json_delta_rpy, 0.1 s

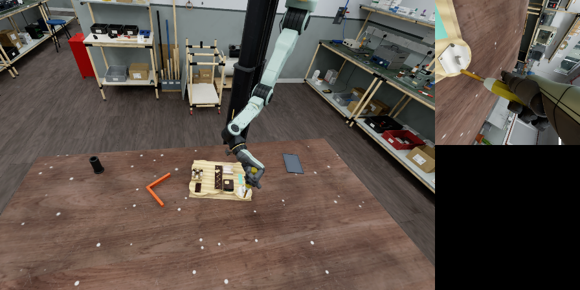R 301 -733 923, 36 -85 -39, 90 43 -10, 0, tips 81 114 95, 28 41 84, 7 38 70, -16 38 59. Base. Camera 407 -1215 1592, -37 64 -68, 82 57 9

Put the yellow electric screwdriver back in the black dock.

{}
